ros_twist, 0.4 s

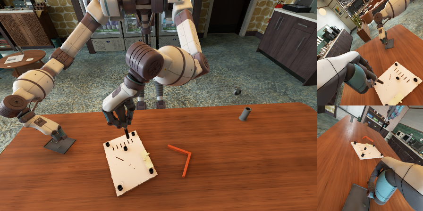R 646 -474 843, 0 5 -100, 45 89 4, 0, tips 24 49 133, 27 67 135, 9 56 79. L 754 -80 1075, 7 9 -99, -27 96 7, 5, tips 21 -44 152, 33 -80 156, 8 -59 149. Base. Camera 1112 38 1487, -73 3 -68, 5 100 -2

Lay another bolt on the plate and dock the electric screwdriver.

right_twist: {linear: {x: 0.022, y: 0.102, z: 0.159}, angular: {x: 0.53, y: 0.19, z: -0.33}}
right_gripper: {position: 0.000}
right_thumb: {thumb_x: 0.000, thumb_y: 0.000, thumb_z: 0.000}
right_index: {index_x: 0.000, index_y: 0.000, index_z: 0.000}
right_middle: {middle_x: 0.000, middle_y: 0.000, middle_z: 0.000}
left_twist: {linear: {x: 0.000, y: 0.000, z: 0.000}, angular: {x: 0.00, y: 0.00, z: 0.00}}
left_gripper: {position: 0.000}
left_thumb: {thumb_x: -0.003, thumb_y: 0.000, thumb_z: 0.000}
left_index: {index_x: 0.000, index_y: 0.000, index_z: 0.000}
left_middle: {middle_x: 0.000, middle_y: 0.000, middle_z: 0.000}
cmd_vel: {linear: {x: 0.000, y: 0.000}, angular: {z: 0.000}}
